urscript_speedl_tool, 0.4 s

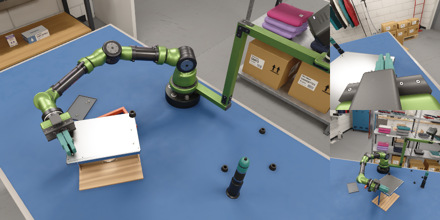R -291 705 501, 56 17 -81, -83 0 -56, 6. Camera 913, 0 72 69, 100 -1 0

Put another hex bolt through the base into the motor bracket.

speedl(in_tool([0.000, 0.000, 0.000, 0.00, 0.00, 0.00]), a=5)
rq_move(195)
